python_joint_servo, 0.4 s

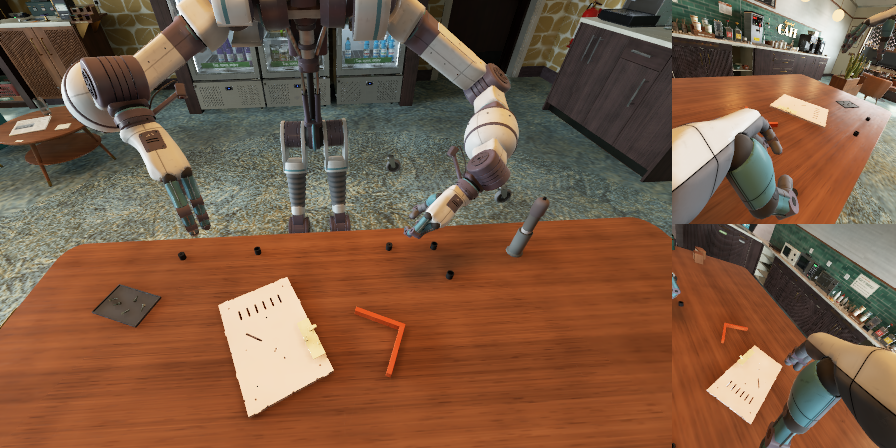R joints 45 55 -29 120 62 -77 13, 608 -248 1090, 0 1 -100, 85 52 1, 119, tips 21 -13 152, 30 130 154, 6 130 154. L joints 9 59 -17 107 99 -51 -6, 487 271 888, -31 -58 -75, -90 44 2, 23, tips 24 -28 133, 25 -89 135, 8 -54 93. Torso joints 555. Base. Camera 1112 38 1487, -73 3 -68, 5 100 -2
right.servo_j([0.783, 0.965, -0.503, 2.102, 1.079, -1.339, 0.227])
right.gripper.move(0.119)
right.move_thumb(0.021, -0.013, 0.152)
right.move_index(0.030, 0.130, 0.154)
right.move_middle(0.006, 0.130, 0.154)
left.servo_j([0.158, 1.022, -0.299, 1.870, 1.735, -0.898, -0.109])
left.gripper.move(0.023)
left.move_thumb(0.024, -0.028, 0.133)
left.move_index(0.025, -0.089, 0.135)
left.move_middle(0.008, -0.054, 0.093)
torso.move(0.555)
base.move(0.000, 0.000, 0.000)

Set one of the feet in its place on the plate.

right.move_middle(0.006, 0.130, 0.155)
left.servo_j([0.138, 0.882, -0.318, 1.674, 1.856, -0.988, -0.379])
left.move_thumb(0.024, -0.027, 0.133)
left.move_index(0.025, -0.088, 0.135)
